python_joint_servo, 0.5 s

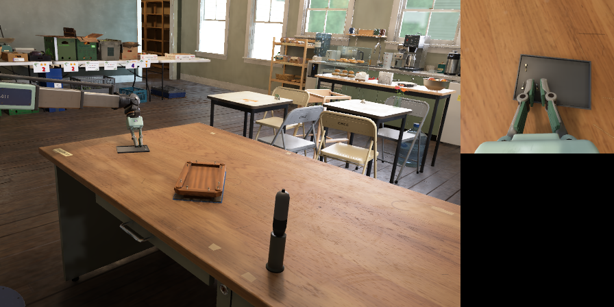R joints -14 81 191 191 -33 -101 -60, 815 66 22, -18 -59 -79, -96 28 0, 11. Torso joints 610. Base. Camera -148 -1502 578, 68 66 -31, 71 -70 6
arm.servo_j([-0.242, 1.405, 0.191, 0.191, -0.571, -1.755, -1.048])
arm.gripper.move(0.011)
torso.move(0.610)
base.move(0.000, 0.000, 0.000)

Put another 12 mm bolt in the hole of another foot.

arm.servo_j([-0.260, 1.403, 0.182, 0.182, -0.629, -1.700, -1.149])
